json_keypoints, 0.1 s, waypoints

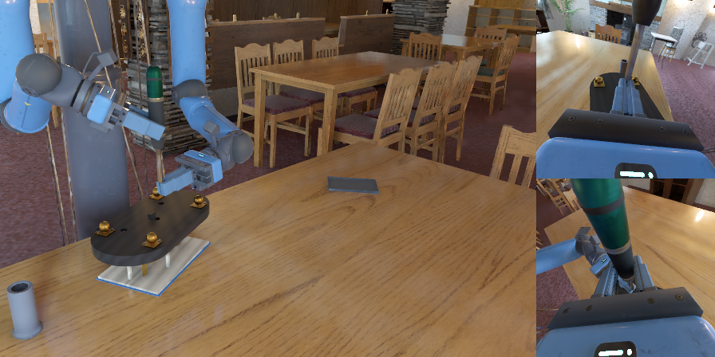R 440 -42 298, 38 80 -46, 91 -42 1, 30. L 438 -31 172, 26 -95 -15, -96 -26 0, 2. Base. Camera 1291 -403 573, -74 55 -38, 58 81 3
{"right": {"points": [394.2, -138.7, 353.1, 417.2, -31.7, 297.9, 462.1, -52.7, 298.2]}, "left": {"points": [406.6, 83.3, 189.4, 427.3, -34.1, 172.0, 448.2, -28.4, 171.9]}, "base": [0.0, 0.0, 0.000]}

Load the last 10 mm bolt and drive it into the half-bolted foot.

{"right": {"points": [393.3, -137.4, 356.2, 430.0, -37.6, 299.7, 448.3, -46.4, 299.8]}, "left": {"points": [398.8, 123.5, 190.2, 415.5, 5.1, 172.0, 445.1, 13.2, 172.0]}, "base": [0.2, -0.5, -0.001]}
